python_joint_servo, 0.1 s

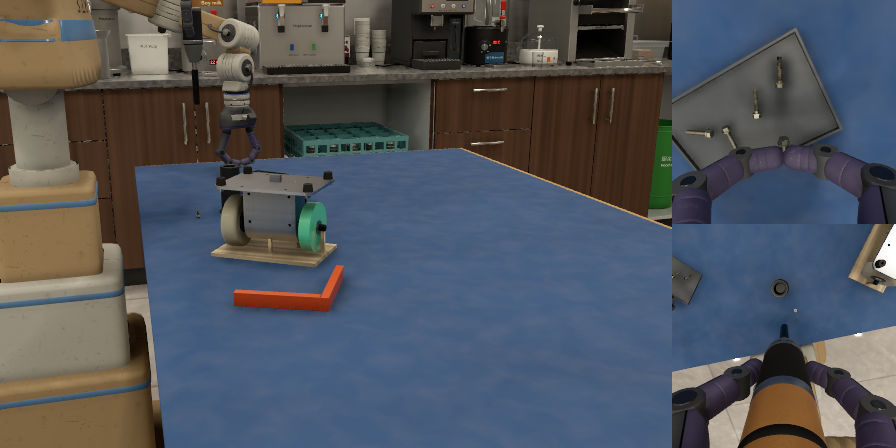R joints 140 2 -107 107 -58 42 -54, 295 -53 1118, 0 0 -100, -26 -96 0, 30, tips 0 -24 146, 0 23 146. L joints 72 24 -92 73 -75 -14 155, 418 233 792, 0 0 -100, -95 -31 0, 0, tips 0 7 130, 0 -7 130. Torso joints 536. Base. Camera 155 -1482 1139, 27 92 -27, 96 -28 0
right.servo_j([2.445, 0.027, -1.865, 1.871, -1.013, 0.735, -0.944])
right.gripper.move(0.030)
right.move_thumb(0.000, -0.024, 0.146)
right.move_index(0.000, 0.023, 0.146)
left.servo_j([1.249, 0.421, -1.614, 1.271, -1.303, -0.239, 2.712])
left.gripper.move(0.000)
left.move_thumb(0.000, 0.007, 0.130)
left.move_index(0.000, -0.007, 0.130)
torso.move(0.536)
base.move(0.000, 0.000, 0.000)

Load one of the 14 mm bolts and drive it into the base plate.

right.servo_j([2.444, 0.027, -1.865, 1.873, -1.013, 0.732, -0.943])
right.gripper.move(0.015)
right.move_thumb(0.000, 0.002, 0.135)
right.move_index(0.000, -0.012, 0.129)
left.servo_j([1.318, 0.454, -1.655, 1.394, -1.327, -0.200, 2.700])
left.move_thumb(0.000, 0.001, 0.126)
left.move_index(0.000, 0.002, 0.124)
torso.move(0.537)
